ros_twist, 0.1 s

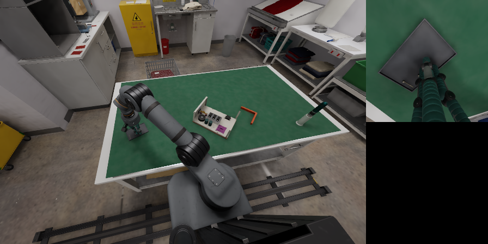R 546 362 16, 0 0 -100, 27 -96 0, 14. Base. Camera 12 153 773, 58 -13 -80, -22 -98 0

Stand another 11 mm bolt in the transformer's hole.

twist: {linear: {x: 0.000, y: 0.000, z: 0.000}, angular: {x: 0.00, y: 0.00, z: 0.00}}
gripper: {position: 0.014}
cmd_vel: {linear: {x: 0.000, y: 0.000}, angular: {z: 0.00}}
